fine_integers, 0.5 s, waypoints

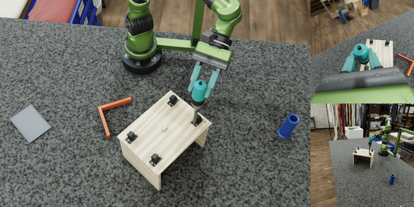R 378 234 358, 77 -25 -59, -31 -95 -1, 37. Camera 894 192 1108, -52 -8 -85, -13 99 -1
37754,23398,35822,26485,-4331,13518,3674

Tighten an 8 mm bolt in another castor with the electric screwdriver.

42137,20122,38339,26384,-4546,13510,2734
